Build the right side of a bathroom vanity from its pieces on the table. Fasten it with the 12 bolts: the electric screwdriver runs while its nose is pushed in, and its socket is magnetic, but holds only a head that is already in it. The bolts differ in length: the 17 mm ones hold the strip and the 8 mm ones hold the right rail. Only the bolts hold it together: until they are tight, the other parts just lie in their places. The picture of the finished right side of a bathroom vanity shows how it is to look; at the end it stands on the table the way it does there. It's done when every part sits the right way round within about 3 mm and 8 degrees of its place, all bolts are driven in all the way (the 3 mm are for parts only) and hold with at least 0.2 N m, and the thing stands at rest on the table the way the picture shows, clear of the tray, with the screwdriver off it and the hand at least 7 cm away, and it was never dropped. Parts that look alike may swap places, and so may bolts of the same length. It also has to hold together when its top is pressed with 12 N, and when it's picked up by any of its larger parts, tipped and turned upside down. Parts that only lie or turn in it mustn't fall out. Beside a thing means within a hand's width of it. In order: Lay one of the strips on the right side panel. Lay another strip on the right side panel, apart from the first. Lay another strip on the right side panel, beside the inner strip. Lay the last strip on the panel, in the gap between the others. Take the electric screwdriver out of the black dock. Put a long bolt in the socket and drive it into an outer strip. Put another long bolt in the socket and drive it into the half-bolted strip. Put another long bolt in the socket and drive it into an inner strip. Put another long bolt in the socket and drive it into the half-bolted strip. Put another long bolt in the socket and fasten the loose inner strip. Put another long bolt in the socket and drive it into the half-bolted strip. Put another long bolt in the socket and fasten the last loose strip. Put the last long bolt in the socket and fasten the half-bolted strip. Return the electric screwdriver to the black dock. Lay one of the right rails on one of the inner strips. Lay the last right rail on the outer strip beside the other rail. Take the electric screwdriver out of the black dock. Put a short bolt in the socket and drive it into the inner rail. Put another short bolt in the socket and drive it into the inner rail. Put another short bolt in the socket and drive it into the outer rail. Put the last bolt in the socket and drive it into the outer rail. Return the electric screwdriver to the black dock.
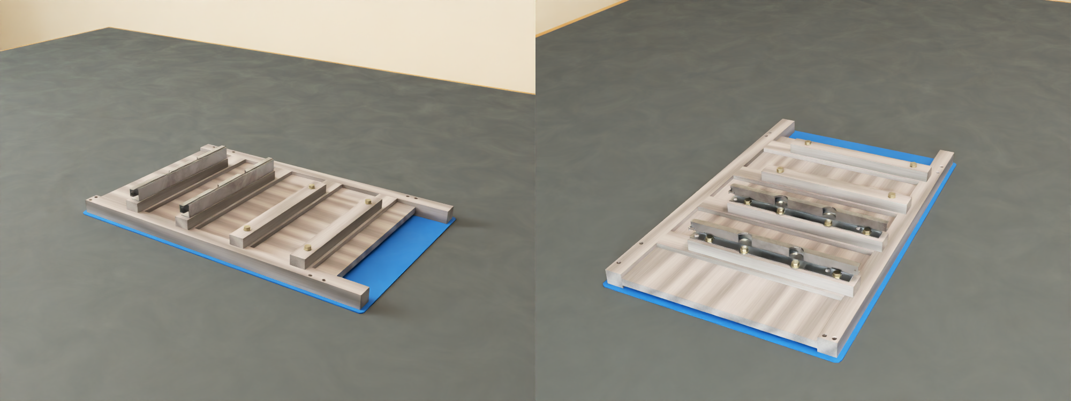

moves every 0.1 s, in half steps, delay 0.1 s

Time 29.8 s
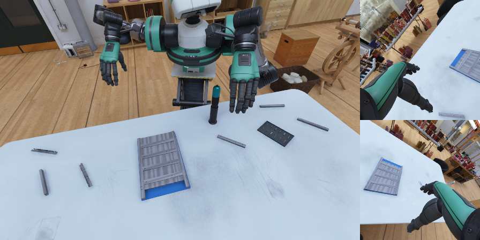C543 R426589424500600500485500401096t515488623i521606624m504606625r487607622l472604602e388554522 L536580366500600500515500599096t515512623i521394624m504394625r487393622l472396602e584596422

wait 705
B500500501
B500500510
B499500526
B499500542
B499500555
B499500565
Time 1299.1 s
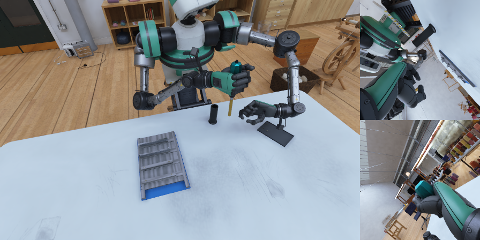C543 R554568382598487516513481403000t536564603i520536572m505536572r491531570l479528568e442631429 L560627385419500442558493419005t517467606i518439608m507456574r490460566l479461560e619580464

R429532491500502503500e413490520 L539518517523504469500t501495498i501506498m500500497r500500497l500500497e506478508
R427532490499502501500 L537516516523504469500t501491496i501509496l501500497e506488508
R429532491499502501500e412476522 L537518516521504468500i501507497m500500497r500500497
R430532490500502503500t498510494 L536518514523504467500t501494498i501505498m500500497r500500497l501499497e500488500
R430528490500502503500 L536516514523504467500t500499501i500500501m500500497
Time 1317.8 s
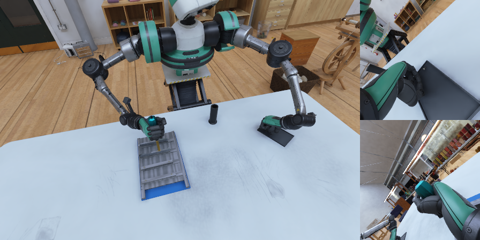C543 R481616372600494505504481402000t536564603i520536571m505535572r491530569l480528568e384598454 L602668403488599502541507409000t518460606i519447607m506457568r490459561l479460555e608586451

hold
hold
Rr499511477
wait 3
Lt501498500
Rl498510478
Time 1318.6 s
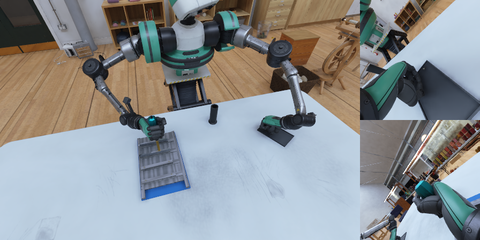C543 R481616372600494505504481402000t536564603i520536571m505535572r491530569l480528568e384598453 L602668403488599502541507409000t518460606i519447607m506457568r490459561l479460555e608586451

hold
hold
hold
hold
Rl499511478
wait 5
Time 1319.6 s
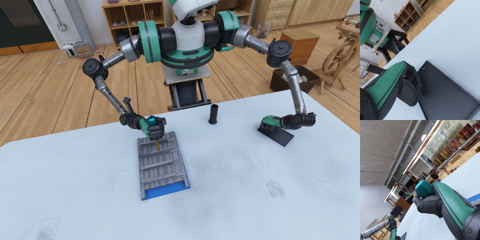C543 R481616372600494505504481402000t536564603i520536571m505535572r491530569l480528568e384598454 L602668403488599501541507409000t518460606i519447607m506457568r490459561l479460555e608586451

hold
hold
hold
Rr498511477
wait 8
Rl498511478
R499510499 L500502500
R499506499 L500492500
R496502499 L499478501
R496496499 L499462499t500499499i500501499m500500501r500500501
R496492499 L497454500499500501500l500501501
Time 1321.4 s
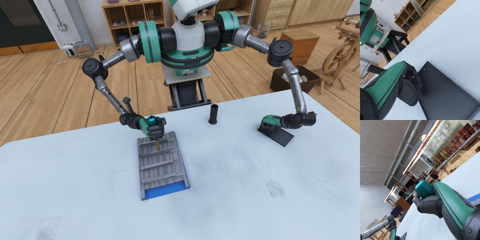C543 R481616371600493505504481402000t536564603i520536571m505535572r491530569l479528568e384598454 L602667403488599502541507409000t518460607i519447608m506457568r490459561l479460555e609585452

R497486500m500508478 L490454499490500505500i500501500
R496476502 L480460498482500508500m500500501
R499462501 L472472498474502511500
R502460504500498500500 L469484498466504513500
R509464514496494499500 L465492497465504514500
